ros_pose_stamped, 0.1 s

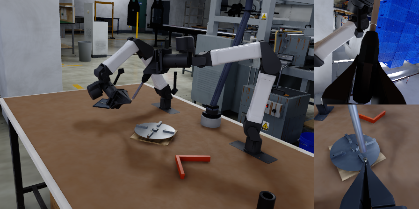R 386 -155 130, -10 91 -40, 97 18 18, 1. L 346 -81 277, 46 -87 -15, 88 47 3, 29. Camera 1032 922 531, -57 -76 -31, -81 58 6
right_pose: {position: {x: 0.3864, y: -0.1554, z: 0.1298}, orientation: {x: -0.495, y: -0.673, z: -0.406, w: 0.371}}
right_gripper: {position: 0.0014}
left_pose: {position: {x: 0.3464, y: -0.0809, z: 0.2774}, orientation: {x: 0.399, y: 0.645, z: -0.328, w: 0.564}}
left_gripper: {position: 0.0286}

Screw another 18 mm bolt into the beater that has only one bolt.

right_pose: {position: {x: 0.3853, y: -0.1532, z: 0.1317}, orientation: {x: -0.492, y: -0.676, z: -0.406, w: 0.370}}
right_gripper: {position: 0.0000}
left_gripper: {position: 0.0180}
